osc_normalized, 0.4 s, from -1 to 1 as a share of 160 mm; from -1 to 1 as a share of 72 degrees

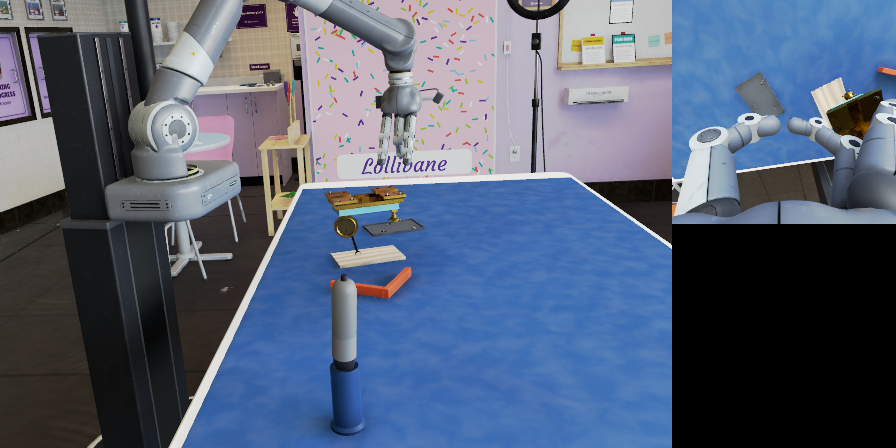R 534 327 216, 3 -1 -100, -5 -100 0, 8, tips 0 -16 158, 30 122 160, 0 14 160, -30 123 158. Base. Camera 780 -1210 504, -26 92 -28, 96 26 -6

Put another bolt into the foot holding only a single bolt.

[-0.005, 0.319, -0.028, -0.029, 0.032, -0.386, 0.89, 0.000, 0.000, 0.000, 0.000, 0.000, 0.000, 0.000, 0.000, 0.000, 0.000, 0.000, 0.000, 0.000, 0.000, 0.000]
